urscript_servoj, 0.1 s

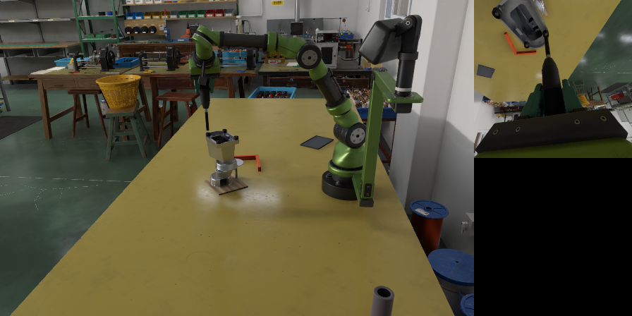R joints -25 27 -18 59 -62 108 44, 495 -5 363, 19 -55 -81, 94 33 0, 37. Camera 173 1244 648, 16 -91 -39, -99 -16 -4
servoj([-0.4398, 0.4664, -0.3224, 1.0230, -1.0753, 1.8823, 0.7689])
rq_move(155)

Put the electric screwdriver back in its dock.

servoj([-0.4404, 0.4684, -0.3248, 1.0117, -1.0793, 1.8926, 0.7593])
rq_move(255)
